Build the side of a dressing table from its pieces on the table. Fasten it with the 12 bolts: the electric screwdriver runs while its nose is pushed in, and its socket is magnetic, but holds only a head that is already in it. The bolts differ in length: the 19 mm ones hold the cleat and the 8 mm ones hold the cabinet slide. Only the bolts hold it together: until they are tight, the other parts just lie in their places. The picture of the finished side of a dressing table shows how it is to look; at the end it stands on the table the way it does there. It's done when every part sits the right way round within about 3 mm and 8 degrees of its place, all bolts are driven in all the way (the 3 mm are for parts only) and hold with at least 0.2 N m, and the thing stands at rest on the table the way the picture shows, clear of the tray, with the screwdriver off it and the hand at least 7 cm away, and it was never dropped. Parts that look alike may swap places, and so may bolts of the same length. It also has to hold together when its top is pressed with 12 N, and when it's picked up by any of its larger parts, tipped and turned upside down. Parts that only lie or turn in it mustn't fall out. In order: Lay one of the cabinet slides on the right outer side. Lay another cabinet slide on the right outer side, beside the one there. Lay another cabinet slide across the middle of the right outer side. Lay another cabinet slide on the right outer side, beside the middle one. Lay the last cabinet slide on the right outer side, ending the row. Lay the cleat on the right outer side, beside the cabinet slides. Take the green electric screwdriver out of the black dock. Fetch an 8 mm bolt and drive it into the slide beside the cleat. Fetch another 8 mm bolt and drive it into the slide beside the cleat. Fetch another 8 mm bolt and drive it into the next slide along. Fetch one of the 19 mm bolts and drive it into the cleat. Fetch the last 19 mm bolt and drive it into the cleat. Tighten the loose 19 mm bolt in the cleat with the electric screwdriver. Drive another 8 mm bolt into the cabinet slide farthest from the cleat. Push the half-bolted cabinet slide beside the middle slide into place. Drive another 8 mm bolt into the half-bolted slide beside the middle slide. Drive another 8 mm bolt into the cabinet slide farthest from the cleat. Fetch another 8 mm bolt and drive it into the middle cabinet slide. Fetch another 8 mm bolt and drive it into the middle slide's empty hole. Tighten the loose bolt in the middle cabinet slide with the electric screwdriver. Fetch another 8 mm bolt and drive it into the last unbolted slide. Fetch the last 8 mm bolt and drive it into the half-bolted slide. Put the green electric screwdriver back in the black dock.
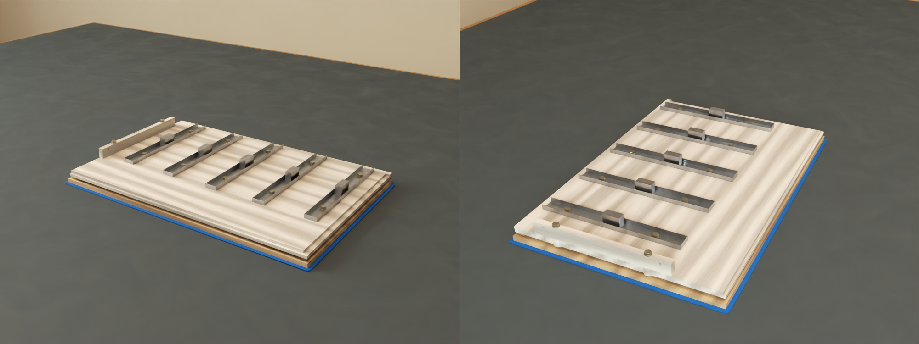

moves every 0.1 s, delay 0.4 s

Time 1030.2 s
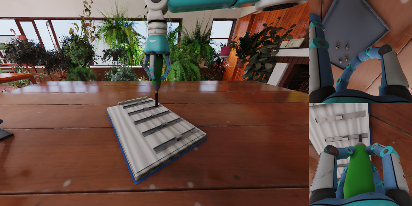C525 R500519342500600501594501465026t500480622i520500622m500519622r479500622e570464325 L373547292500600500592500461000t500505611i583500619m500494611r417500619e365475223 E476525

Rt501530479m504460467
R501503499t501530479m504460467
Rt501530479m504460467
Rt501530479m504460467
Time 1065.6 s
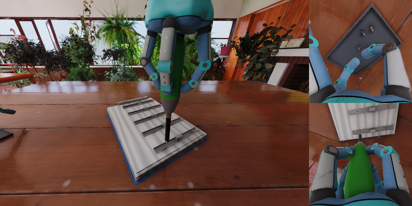C525 R505513290499600501594501465026t500480622i520500622m500519622r479500622e569455323 L371546300500600499406500535011t500512611i596500609m500488611r407500611e376455238 E476525

Rt501530480m504460467
Rt501530480m504460467
Rt501530480m504460467
Rt501530480m504460467
Rt501530480m504460467
Rt501530480m504460467
Rt501530480m504460467
Rt501530480m504460467
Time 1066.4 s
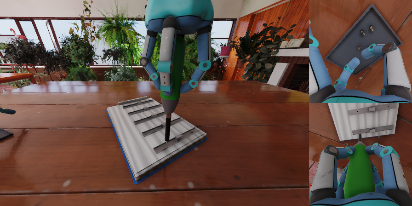C525 R505513290499600501594501465026t500480622i520500622m500519622r479500622e569455323 L372546300500600499406500535011t500512611i596500609m500488611r407500611e376455238 E476525

Rt501530480m504460467
Rt501530480m504460467
Rt501530480m504460467
Rt501530480m504460467
Rt501530480m504460467
Rt501530480m504460467
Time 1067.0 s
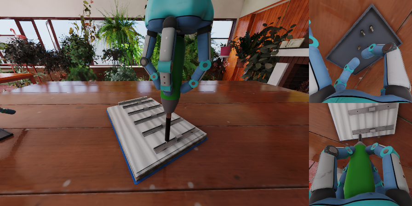C525 R505513290499600501594501465026t500480622i520500622m500519622r479500622e569455323 L372546300500600499406500535011t500512611i596500609m500488611r407500611e376455238 E476525

Rt501530480m504460467
Rt501530480m504460467
Rt501530480m504460467
Rt501530480m504460467
Rt501530480m504460467
Rt501530480m504460467
Rt501530480m504460467
Rt501530480m504460467
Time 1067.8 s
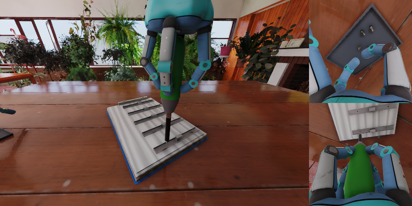C525 R505513290499600501594501465026t500480622i520500622m500519622r479500622e569455323 L372546300500600499406500535011t500512611i596500609m500488611r407500611e376455238 E476525

Rt501530480m504460467
Rt501530480m504460467
Rt501530480m504460467
Rt501530480m504460467
Rt501530480m504460467
Rt501530480m504460467
Rt501530480m504460467
Rt501530480m504460467
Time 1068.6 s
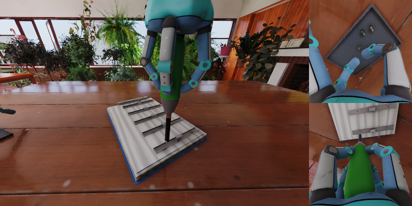C525 R505513290499600501594501465026t500480622i520500622m500519622r479500622e569455323 L372546300500600499406500535011t500512611i596500609m500488611r407500611e376455238 E476525

Rt501530480m504460467
Rt501530480m504460467
Rt501530480m504460467
Rt501530480m504460467
Rt501530480m504460467
Rt501530480m504460467
Rt501530480m504460467
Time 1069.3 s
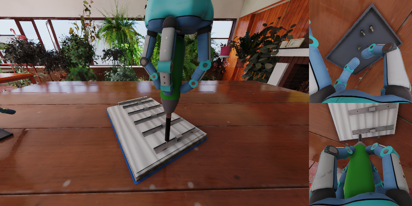C525 R505513290499600501594501465026t500480622i520500622m500519622r479500622e569455323 L372546300500600499406500535011t500512611i596500609m500488611r407500611e376455238 E476525

Rt501530480m504460467
Rt501530480m504460467
Rt501530480m504460467
Rt501530480m504460467
Rt501530480m504460467
Rt501530480m504460467
Rt501530480m504460467
Rt501530480m504460467
Rt501530480m504460467
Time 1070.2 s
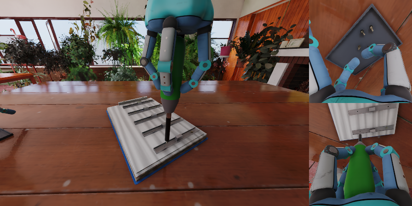C525 R505513290499600501594501465026t500480622i520500622m500519622r479500622e569455323 L372546300500600499406500535011t500512611i596500609m500488611r407500611e376455238 E476525

Rt501530480m504460467
Rt501530480m504460467
Rt501530480m504460467
Rt501530480m504460467
Rt501530480m504460467
Rt501530480m504460467
Rt501530480m504460467
Rt501530480m504460467
Rt501530480m504460467
Rt501530480m504460467
Rt501530480m504460467
